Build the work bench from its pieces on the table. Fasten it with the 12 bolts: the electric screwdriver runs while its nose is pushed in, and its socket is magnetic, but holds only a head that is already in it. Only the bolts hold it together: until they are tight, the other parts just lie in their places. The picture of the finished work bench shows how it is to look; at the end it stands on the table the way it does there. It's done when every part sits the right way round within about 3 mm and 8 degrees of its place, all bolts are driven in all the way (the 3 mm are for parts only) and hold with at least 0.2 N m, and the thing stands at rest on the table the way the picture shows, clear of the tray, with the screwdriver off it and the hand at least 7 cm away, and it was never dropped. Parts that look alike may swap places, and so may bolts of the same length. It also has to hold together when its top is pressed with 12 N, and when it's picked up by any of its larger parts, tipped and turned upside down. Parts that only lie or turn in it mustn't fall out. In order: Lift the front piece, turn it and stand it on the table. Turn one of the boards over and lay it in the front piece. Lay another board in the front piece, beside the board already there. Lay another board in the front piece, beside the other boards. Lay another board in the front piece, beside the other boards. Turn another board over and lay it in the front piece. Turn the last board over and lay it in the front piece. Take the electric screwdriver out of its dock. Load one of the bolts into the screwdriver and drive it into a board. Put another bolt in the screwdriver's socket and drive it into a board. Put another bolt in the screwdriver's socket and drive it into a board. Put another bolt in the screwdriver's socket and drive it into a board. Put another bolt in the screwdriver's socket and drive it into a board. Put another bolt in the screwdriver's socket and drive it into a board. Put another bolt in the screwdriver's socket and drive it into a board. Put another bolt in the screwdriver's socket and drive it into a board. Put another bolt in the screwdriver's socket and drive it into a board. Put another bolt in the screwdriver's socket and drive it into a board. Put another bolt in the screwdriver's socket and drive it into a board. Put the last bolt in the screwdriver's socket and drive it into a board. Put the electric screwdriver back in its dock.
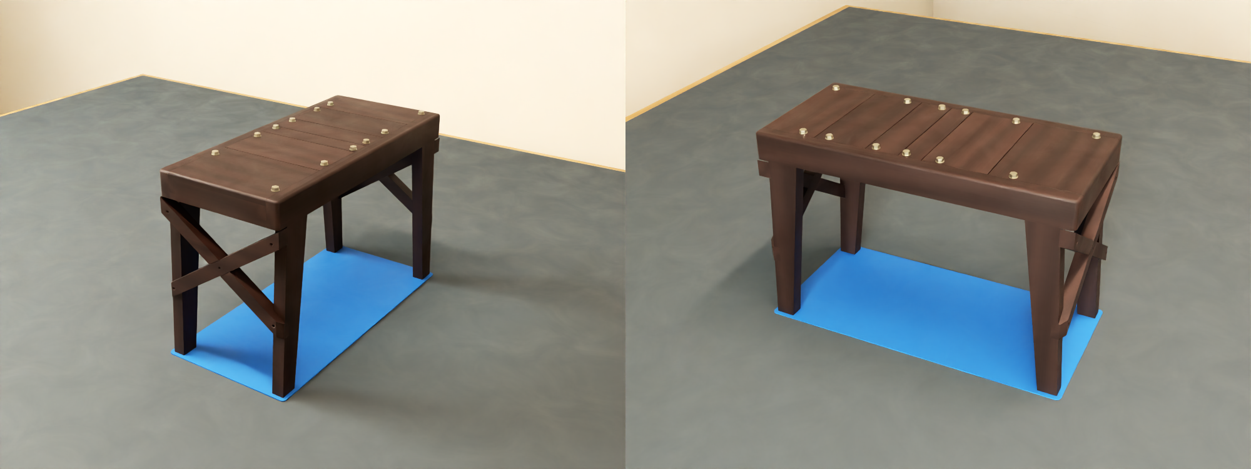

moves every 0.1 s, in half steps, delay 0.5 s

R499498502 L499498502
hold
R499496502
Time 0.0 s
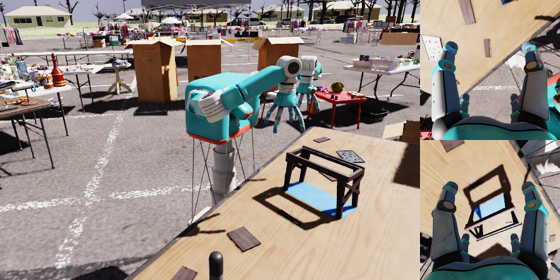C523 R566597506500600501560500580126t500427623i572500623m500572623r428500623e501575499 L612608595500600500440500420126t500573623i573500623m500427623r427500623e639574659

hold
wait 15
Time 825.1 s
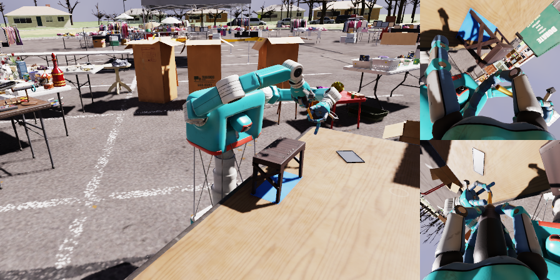C523 R608596579546576545415524547028t500480622i521500623m500521622r480500622e518568527 L626626596437547438570500428000t500505611i584500617m500494611r416500617e651616699

R500498503t501523487i467499478m504468479r531499480
Rt501523487i467499478m504468479r531499480
Rt501523487i467499478m504468479r531499480
R500494503t501523487i467499478m504468479r531499480
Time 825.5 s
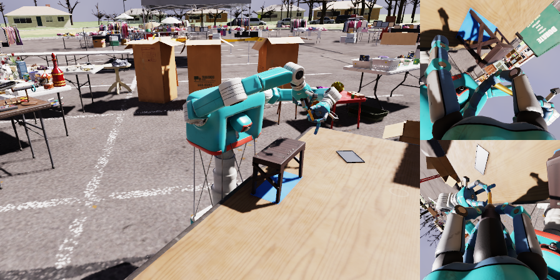C523 R609598580546576545413529539028t500480622i521500623m500521622r480500622e519570527 L626626596437547438570500428000t500505611i584500617m500494611r416500617e652616699

Rt501523487i467499478m504468479r531499480
Rt501523487i467499478m504468479r531499480
R498492503i467499478m504468479
R499492504i467499478m504468479
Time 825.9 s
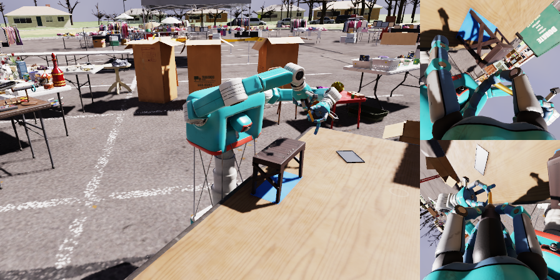C523 R610598580546576545413529539028t500480622i521500623m500521622r480500622e520570527 L626626596437547438570500428000t500506611i584500617m500494611r416500617e652616699

Ri467499478m504468479 L498496503
Ri467499478m504468479
Ri467499478m504468479 L499496502
R499496502m504468479
Rm504468479
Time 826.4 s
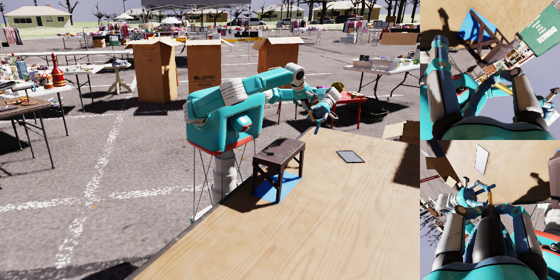C523 R610598580546576545413529539028t500480622i521500623m500521622r480500622e520570527 L626626596437547438570500428000t500506611i584500617m500494611r416500617e652616699

R497498500m504468479
Rm504468479
Rm504468479
Rm504468479
Rm504468479
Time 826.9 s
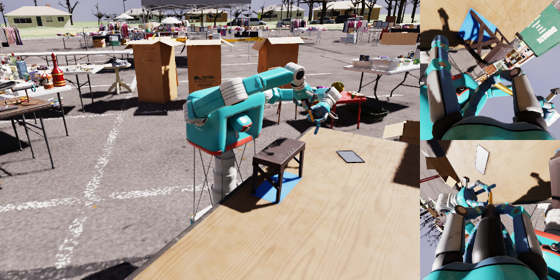C523 R610598581546576545413529539028t500480622i521500623m500521622r480500622e520570528 L626626596437547438570500428000t500506611i584500617m500494611r416500617e651616699

Rm504468479
Rm504468479 Lt500498499i501500500r499500500
Rt501523487m504468479 Li502500499m500503498r498500499
Rt501523487m504468479 Lt500499499r498500499
Rt501523487m504468479 Li502500498m500502498r498500499
Rt501523487m504468479 Lr497500498
Rt501523487m504468479r531499479 Li503500498
Rt501523487m504468479 Lm500502499
Rt501523487m504468479 Lr498500499
Rt501523487m504468479 Li501500499
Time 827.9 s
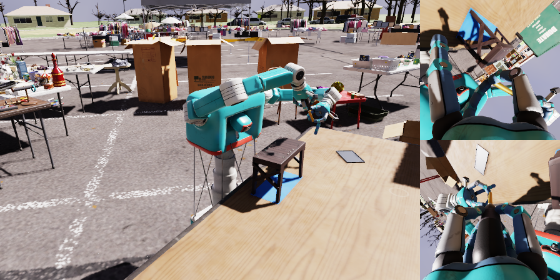C523 R610599581546576545413529539028t500480622i521500623m500521622r480500622e520570527 L626626596437547438570500428000t500506611i586500616m500494611r414500616e651616699

Rt501523487m504468479 L500500503
Rt501523487m504468479 L504506505r499500499
Rt501523487m504468479 L509514509t500499500r498500498
Rt501523487m504468479 L513518509
Rt501523487m504468479 L515520511r500500499
Rt501523487m504468479 L509514509i501500500r501500501
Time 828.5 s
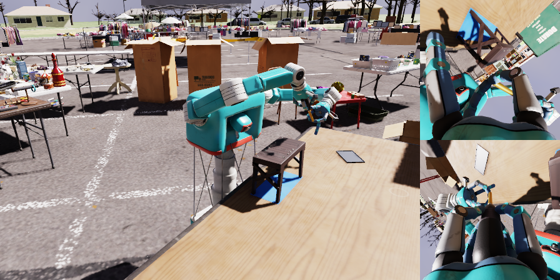C523 R610599581546576545413529539028t500480622i521500623m500521622r480500622e520570527 L626626596437547438570500428000t500506611i589500614m500494611r410500614e651616700

Rt501523487m504468479 Lr501500501
Rt501523487m504468479 L497492500
Rt501523487m504468479 Li501500499
Rt501523487m504468479 Li502500498
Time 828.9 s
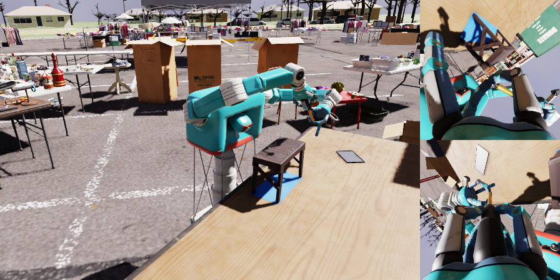C523 R610599581546576545413529539028t500480622i521500623m500521622r480500622e520570527 L628630597437547438570500428000t500505611i590500614m500495610r408500612e651618701

Rt501523487m504468479
Rt501523487m504468479 L497496500
Rt501523487m504468479
Rt501523487m504468479
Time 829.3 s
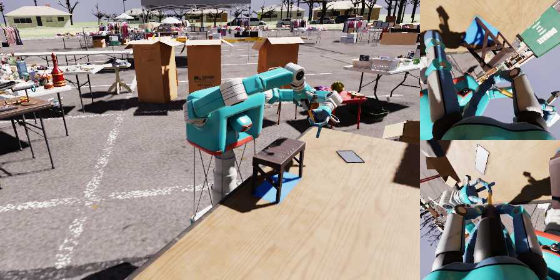C523 R610599581546576545413529539028t500480622i521500623m500521622r480500622e520570527 L629631598437547438570500428000t500505611i591500613m500495610r409500613e651618702

Rt501523487m504468479
Rt501523487m504468479
Rt501523487m504468479
Rt501523487m504468479
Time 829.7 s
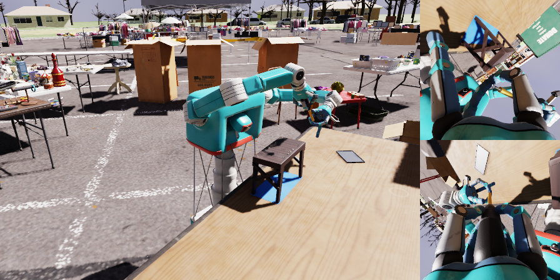C523 R610599581546576545413529539028t500480622i521500623m500521622r480500622e520570527 L629631598437547438570500428000t500505611i590500614m500495610r409500613e651618701

Rt501523487m504468479
Rt501523487m504468479
R496494499t501523487m504468479
R494490498t501523487m504468479
R489484492t501523487m504468479r531500480
R482478487t501523487m504468479
R475474480499500502500t501523487m504468479 L500494503
R470470473496500505500t501523487m504468479 L504492505
R466470465493502510500t501523487m504468479 L507490510501500498500
R462474457487504518500t501523487m504468479 L511486515505500494500
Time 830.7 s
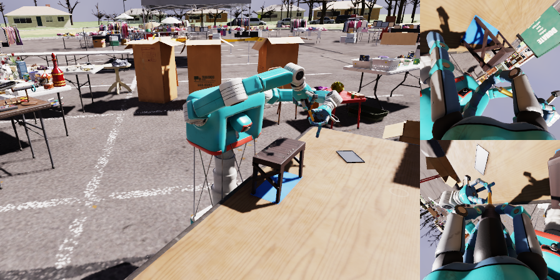C523 R609598580546576545413529539028t500480622i521500623m500521622r480500622e519570527 L629631598437547438570500428000t500505611i590500614m500495610r409500613e651618701

R457482447481506526500t501523487m504468479 L511482518511500488500
R455488435475510531500t501523487m504468479 L512480521519500481500i502500498
R451494428473512534500t501523487m504468479 L509478521526500472500r499500499
R449496424471512536500t501523487m504468479 L504476522533500465500t500501500m500499500r497500497
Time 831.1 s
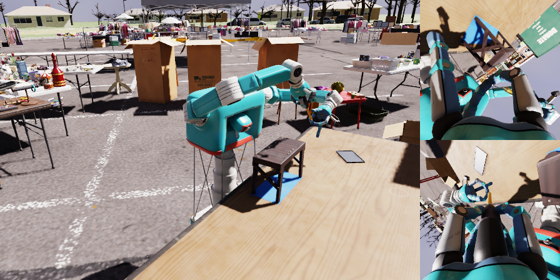C523 R604593574544578544412528539028t500480622i521500623m500521622r480500622e514567525 L630631598437547439570500428000t500505611i590500614m500495610r409500613e651617702

R450500419474512533500t501523487m504468479 L501476523539500459500t500504501m500496501r495500496
R448502418479514529500t501523487m504468479 L501478523541500458500t500502501i504500497m500497501r495500496
R447502417482514524500t501523487m504468479 L501478526541500458500t500505500m500495501
R446500418483514520500t501523487m504468479 L500474530541500458500t500501500m500498500
